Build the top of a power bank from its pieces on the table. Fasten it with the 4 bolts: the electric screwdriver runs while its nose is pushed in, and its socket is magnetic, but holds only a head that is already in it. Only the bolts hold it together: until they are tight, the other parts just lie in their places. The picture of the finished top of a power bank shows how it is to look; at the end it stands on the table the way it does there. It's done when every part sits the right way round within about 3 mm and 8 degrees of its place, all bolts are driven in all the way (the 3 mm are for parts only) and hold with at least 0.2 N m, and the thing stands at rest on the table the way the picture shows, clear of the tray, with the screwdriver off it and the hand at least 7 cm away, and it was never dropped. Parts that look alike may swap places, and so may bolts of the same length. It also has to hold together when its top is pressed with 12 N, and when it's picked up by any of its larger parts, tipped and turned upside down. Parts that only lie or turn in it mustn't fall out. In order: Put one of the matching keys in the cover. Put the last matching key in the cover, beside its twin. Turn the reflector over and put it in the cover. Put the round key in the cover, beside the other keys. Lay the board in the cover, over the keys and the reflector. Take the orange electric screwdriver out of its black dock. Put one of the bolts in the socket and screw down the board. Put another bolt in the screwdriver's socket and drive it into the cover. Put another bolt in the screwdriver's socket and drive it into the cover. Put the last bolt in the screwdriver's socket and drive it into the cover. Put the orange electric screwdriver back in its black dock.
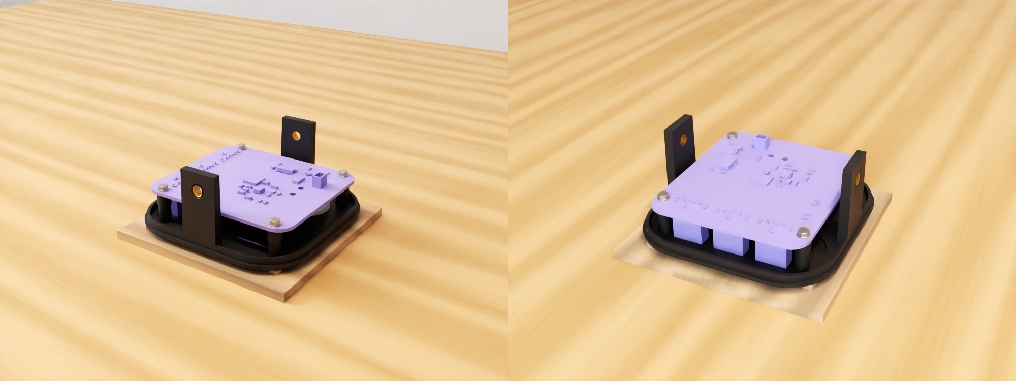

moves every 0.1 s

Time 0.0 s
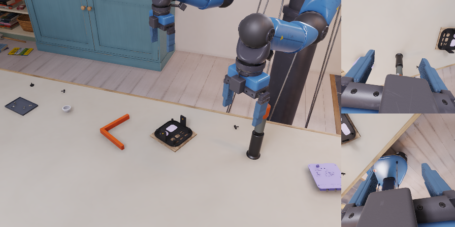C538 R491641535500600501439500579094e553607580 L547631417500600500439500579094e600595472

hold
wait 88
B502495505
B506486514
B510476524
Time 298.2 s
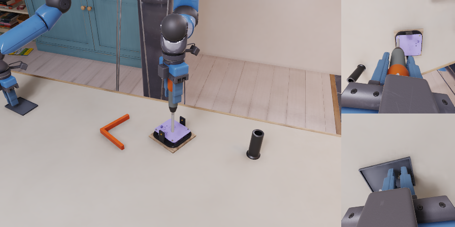C538 R337698516500600501418500558014e387610570 L501649458499600493448505585036e513614538

R500508501
R500505500
hold
hold
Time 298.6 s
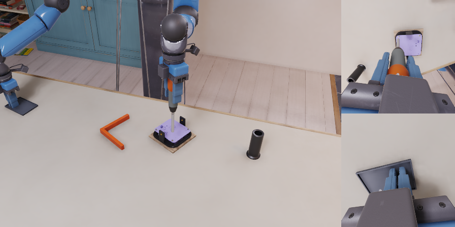C538 R337701516500600501418500558008e386609569 L501649458499600493448505585036e513614538

hold
R500501500500501500497
hold
hold
hold
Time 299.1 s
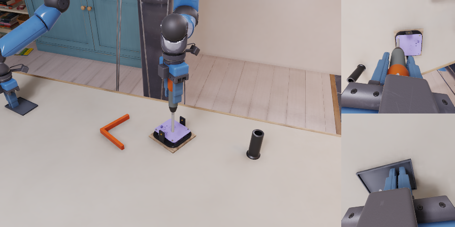C538 R337701516500600501419500559002e387609569 L502649458499600493448505585036e513614538

R500501501500500500497
hold
hold
R500501501500500500504
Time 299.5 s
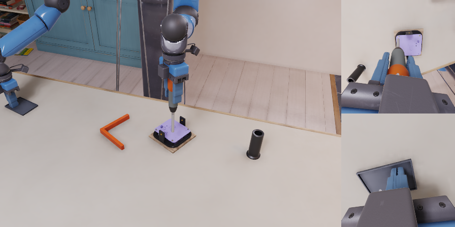C538 R337701516500600500419500559002e387609569 L501649458499600493448505585036e513614538

hold
hold
hold
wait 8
R500500500 L499498501
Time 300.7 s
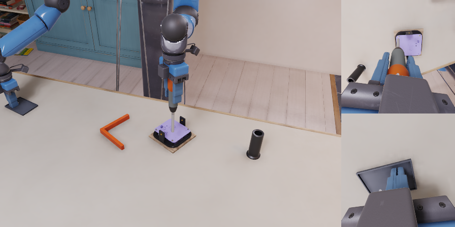C538 R337701516500600500419500559002e387609569 L501649458499600493448505585036e513614538

R500497500 L496495503499495502500
R500493500 L492491506497489504500
R505488497499500499500 L485485512495479507500
R513485492497502497500 L479480518494470511500
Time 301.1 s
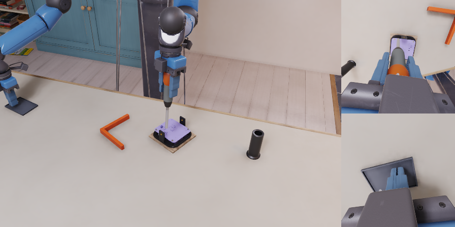C538 R338697515501600499419502559002e388610570 L496644462493599487429505570036e513615542

R525487486495504495500 L474478523494465516500
R534489480493505493500 L471479526495463519500
R542492475491505491500 L469482529497463521500
R545494473491506490500 L468484529500464523500
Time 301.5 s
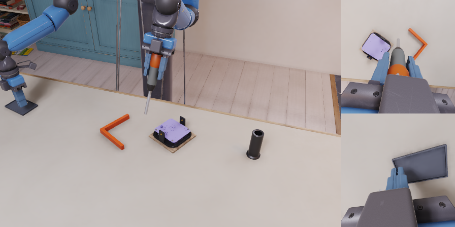C538 R354693505512599488425517564002e394612573 L484636473477593472404483522036e515618557

R546496474492506489500 L470489527502469522500
R547495475492506488500 L473494523502475519500
R548495476493506487500 L479501514502484514500
R549494477494506487500 L486506505501492508500
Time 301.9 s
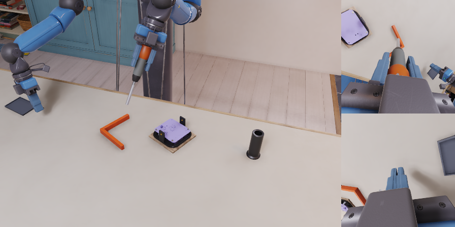C538 R375691494527593476436536568002e399614574 L473635481465587465409459491036e518619569

R548493479494506486500 L492507499501496503500
R548493480495506486500 L496506498
R548492481496506485500
R549490482497506485500 L500500500
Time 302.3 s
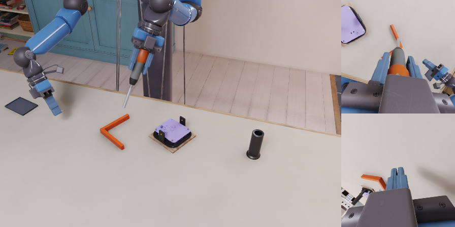C538 R396687485543584467451552570002e403615575 L471637481464586465410458488036e519619570

R549487484498505485500
R549486485499505484500
R549486486500506483500
R549486486501506482500
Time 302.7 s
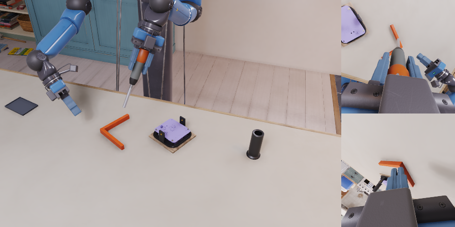C538 R418681479559572463471562573002e406615574 L471637481464587465410458489036e519619570

R549485487502506482500
R549484487503506482500
R549485487505507481500
R548486487507508480500
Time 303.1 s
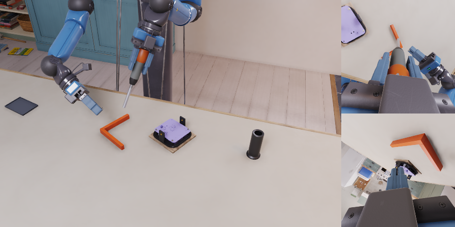C538 R440675473573556460496561579002e409614571 L471637481464587465410458489036e519619570

R546489486509509481500
R542493486510510482500
R532496488509509485500
R520499492507507490500
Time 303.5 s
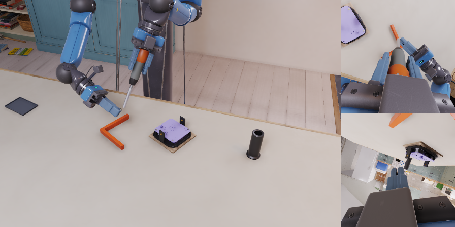C538 R456672467579543457520548585002e413612566 L471637481464587465410458489036e519619570

R509499495504504495500
R502499499
hold
hold
hold
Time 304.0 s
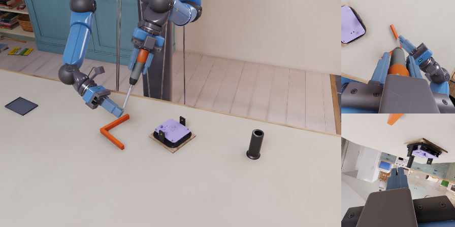C538 R457672467579542456524545586002e413612564 L471637481464587465410458489036e519619570

hold
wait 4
L500501500
L499503499
L499503498500500501500
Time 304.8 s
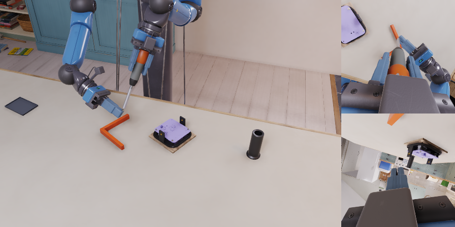C538 R457672467579542456524545586002e413612564 L471638480464587465410458489036e519619570

L499502498500498502500
L499502499505487506500
L499501500510475510500
L499500500513469513500
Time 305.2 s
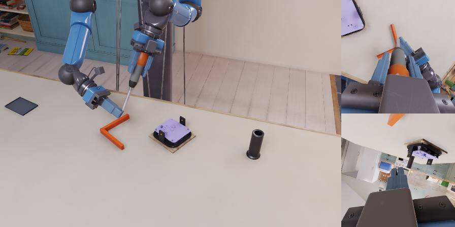C538 R457673467579543456524545586002e413612564 L471639480464586464418452468036e519619570

L500500500512471512500
L500500500502493503500
L500500500492518493500
L499500500487531487500
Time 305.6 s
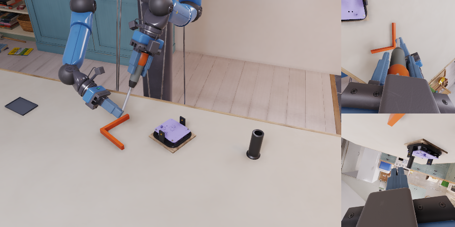C538 R457673467579543456524545586002e413612564 L471639480464586464424450457036e519619570

L499500500485536485500
L499500500484538485500
L500501500485537485500
L500501500486533486500
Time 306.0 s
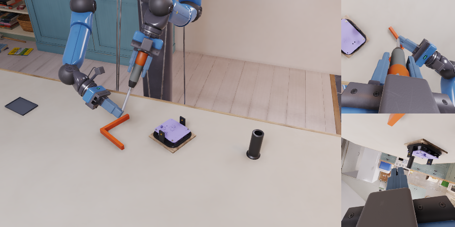C538 R457673467579543456524545586002e413612564 L471639480463586465407467516036e519619570

L500500500488528488500
L500500500493516493500
L499500500498505498500
hold
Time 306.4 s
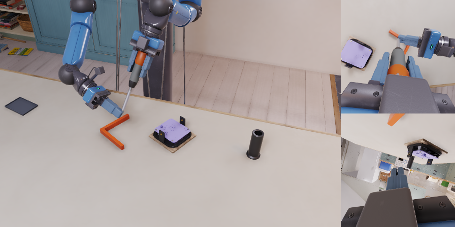C538 R457673467579543456524545586002e413612564 L471639480464586465412480543036e519619570

hold
hold
L500500500500500500500
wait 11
L500499501
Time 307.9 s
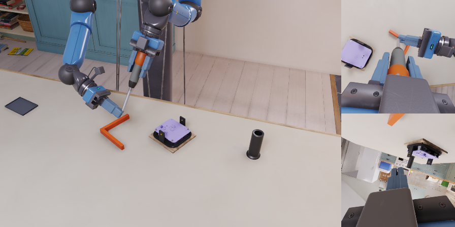C538 R457672467579542456524545586002e413612564 L470639480464586465412480543036e519619569

L501498501
L501497501
L502497502
L501499501500499500500
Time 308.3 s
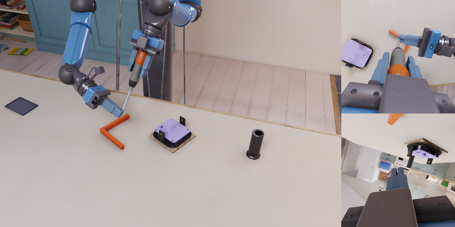C538 R457672467579542456524545586002e413612564 L471639480464586465412480543036e519619570

L500501500500498501500
L499501499503493503500
L499500500506485506500
L500500500508480508500
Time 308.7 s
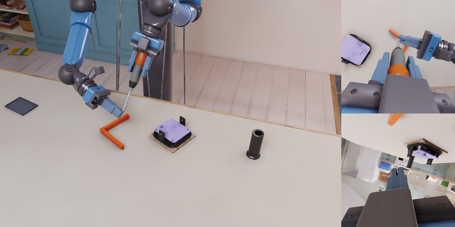C538 R457672467579542456524545586002e413612564 L471639480464586465408474531036e519619570

L500500500508479509500
L500500500509479509500
L500499500509478509500
L500500500509478509500
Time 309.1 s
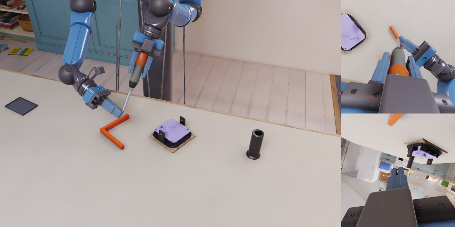C538 R457672467579542456524545586002e413612564 L471639480464586465408460496036e519619570

L500500500508479509500
L500500501508479509500
L500500501509478509500
L499500500509478509500
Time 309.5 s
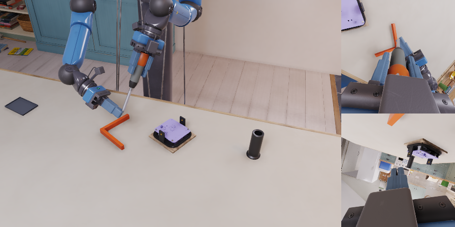C538 R457672467579542456523545586002e413612564 L471640480464586464422451461036e519619570

L500500500509478509500
L500499500506485506500
L500498500501496501500
L500498501499502499500
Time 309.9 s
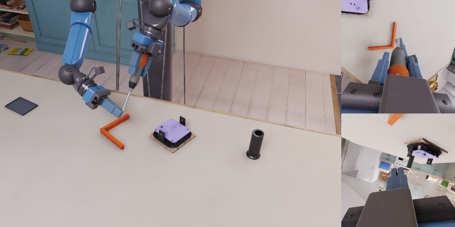C538 R457672467579542456524545586002e413612564 L471640480464586464436449442036e519619570

hold
hold
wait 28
R500500500500500500516
hold
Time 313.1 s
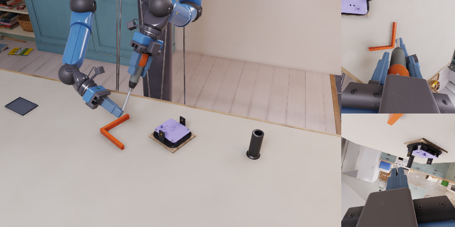C538 R457672467580542456524545586002e413612564 L471640480464586464435449443036e519619570

hold
hold
hold
hold
hold
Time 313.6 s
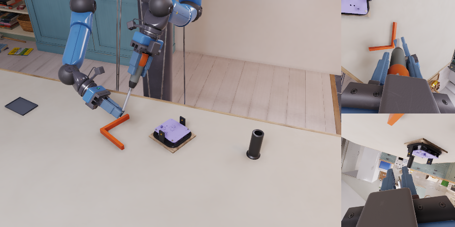C538 R457672467579542456524545586018e413612564 L471640480464586464435449443036e519619570

R497498503 L502496501
R495497505499499501503 L504493503500499500500
R497497508495496505500 L507492505502495500500
R504498511490491509494 L512494506505490501500
